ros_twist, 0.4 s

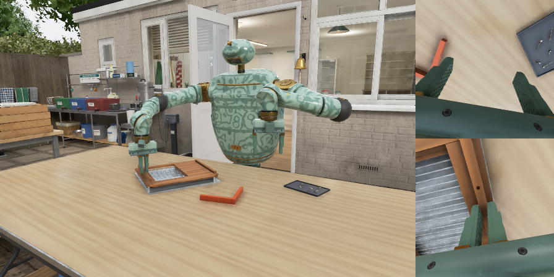R 643 -177 821, 0 0 -100, 86 -51 0, 10. L 440 299 921, 0 0 -100, -50 87 0, 86. Base. Camera 1456 730 1182, -80 -56 -19, -57 82 -2

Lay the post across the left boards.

right_twist: {linear: {x: 0.002, y: -0.006, z: -0.019}, angular: {x: 0.00, y: 0.00, z: 0.00}}
right_gripper: {position: 0.007}
left_twist: {linear: {x: 0.000, y: 0.000, z: 0.000}, angular: {x: 0.00, y: 0.00, z: 0.00}}
left_gripper: {position: 0.086}
cmd_vel: {linear: {x: 0.000, y: 0.000}, angular: {z: 0.000}}
